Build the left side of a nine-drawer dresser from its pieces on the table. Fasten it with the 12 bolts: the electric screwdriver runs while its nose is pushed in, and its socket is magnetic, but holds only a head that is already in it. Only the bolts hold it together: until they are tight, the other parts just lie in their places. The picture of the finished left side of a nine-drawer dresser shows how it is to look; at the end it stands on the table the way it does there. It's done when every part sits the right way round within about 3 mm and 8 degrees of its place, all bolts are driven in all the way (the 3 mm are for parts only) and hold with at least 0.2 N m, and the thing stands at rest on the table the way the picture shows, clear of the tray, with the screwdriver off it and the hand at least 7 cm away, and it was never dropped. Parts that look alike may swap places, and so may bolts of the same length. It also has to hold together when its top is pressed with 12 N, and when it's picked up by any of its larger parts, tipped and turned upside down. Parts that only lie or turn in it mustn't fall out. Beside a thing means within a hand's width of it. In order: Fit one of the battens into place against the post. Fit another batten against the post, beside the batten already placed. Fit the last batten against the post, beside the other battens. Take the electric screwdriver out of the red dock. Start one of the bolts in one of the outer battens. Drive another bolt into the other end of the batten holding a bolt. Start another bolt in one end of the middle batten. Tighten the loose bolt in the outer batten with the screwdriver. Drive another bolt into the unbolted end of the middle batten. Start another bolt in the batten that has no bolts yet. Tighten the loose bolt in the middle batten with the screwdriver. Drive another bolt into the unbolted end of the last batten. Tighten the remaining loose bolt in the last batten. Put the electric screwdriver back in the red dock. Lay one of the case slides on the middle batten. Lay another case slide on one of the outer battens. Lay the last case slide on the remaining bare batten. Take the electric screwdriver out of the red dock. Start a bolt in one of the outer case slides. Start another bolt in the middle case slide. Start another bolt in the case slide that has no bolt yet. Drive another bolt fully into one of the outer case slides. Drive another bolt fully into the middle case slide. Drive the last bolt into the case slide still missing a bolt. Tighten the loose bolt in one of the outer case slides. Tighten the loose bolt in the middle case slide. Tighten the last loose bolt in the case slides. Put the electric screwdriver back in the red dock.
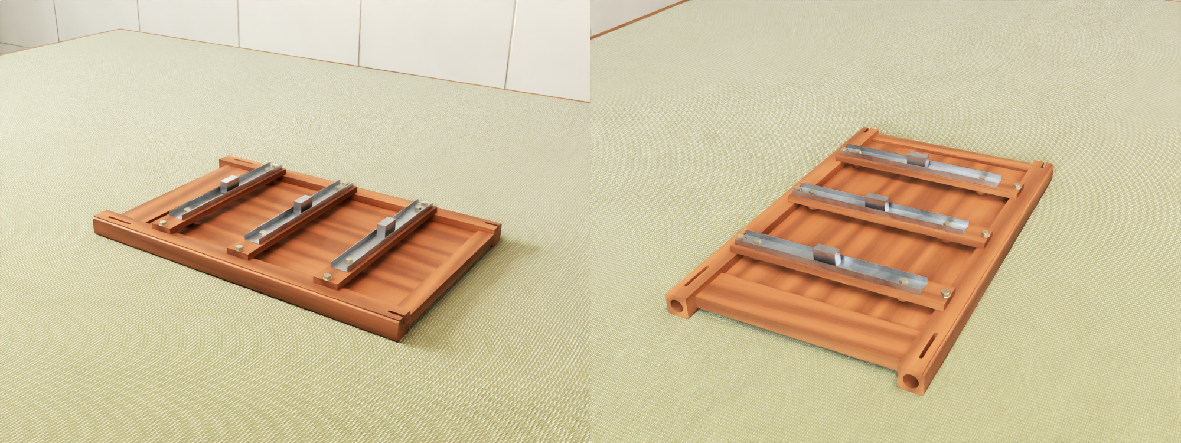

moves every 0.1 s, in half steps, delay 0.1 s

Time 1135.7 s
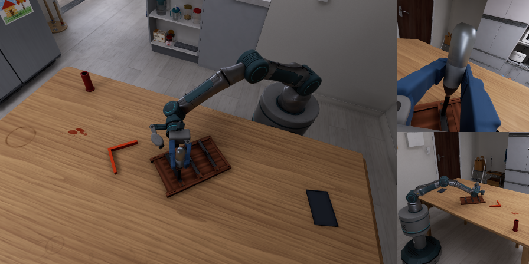C552 R494683348508507401400501492029e568638447

hold
hold
hold
hold
hold
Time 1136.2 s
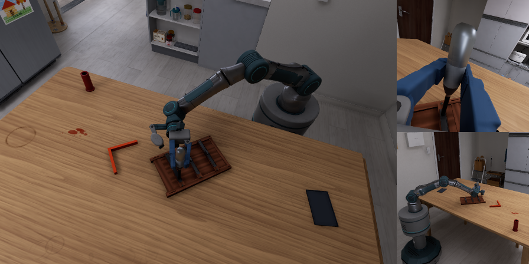C552 R494683348508507401400501492029e568638447

hold
hold
hold
hold
hold
